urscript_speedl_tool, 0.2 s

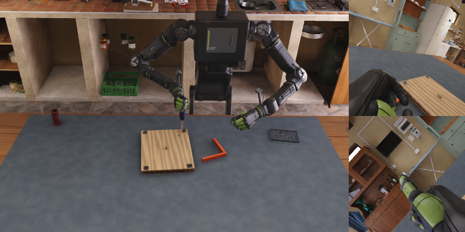R 97 961 1488, 76 0 -65, -64 -11 -76, 0, tips 65 95 80, 22 45 71, 5 44 73, -11 41 73, -29 45 71. L 291 1048 1457, -86 47 18, 29 18 94, 0, tips 17 -36 106, 18 -58 108, 6 -43 74, -9 -40 66, -21 -39 59. Base. Camera 1201, 1 57 82, 100 -1 0

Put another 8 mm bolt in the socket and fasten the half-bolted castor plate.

speedl(in_tool([-0.006, 0.001, -0.004, 0.00, 0.00, 0.00]), a=5) # right
rq_move(255) # right
set_thumb([0.000, 0.000, 0.000]) # right
set_index([0.000, 0.000, 0.000]) # right
set_middle([0.000, 0.000, 0.000]) # right
set_ring([0.000, 0.000, 0.000]) # right
set_little([0.000, 0.000, 0.000]) # right
speedl(in_tool([0.000, 0.000, 0.000, 0.00, 0.00, 0.00]), a=5) # left
rq_move(255) # left
set_thumb([0.000, 0.000, 0.000]) # left
set_index([0.000, 0.000, 0.000]) # left
set_middle([0.000, 0.000, 0.000]) # left
set_ring([0.000, 0.000, 0.000]) # left
set_little([0.000, 0.000, 0.000]) # left
set_base([0.000, 0.000, 0.00])
